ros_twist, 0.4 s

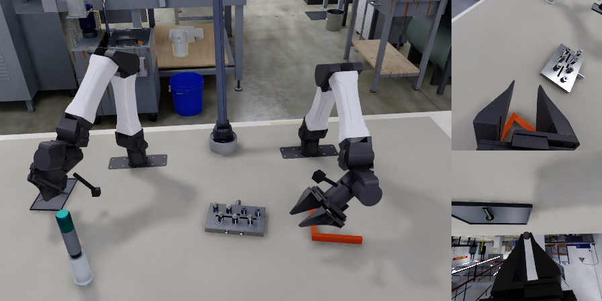R 274 -536 51, -2 -75 -67, 99 9 -14, 14. L 467 160 90, 21 -74 -64, -96 -27 -1, 45. Camera 1211 -80 847, -81 6 -58, 8 100 -1

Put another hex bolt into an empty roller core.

right_twist: {linear: {x: 0.085, y: 0.057, z: 0.007}, angular: {x: 0.05, y: 0.37, z: 0.60}}
right_gripper: {position: 0.010}
left_twist: {linear: {x: 0.000, y: 0.000, z: 0.000}, angular: {x: 0.00, y: 0.00, z: 0.00}}
left_gripper: {position: 0.045}
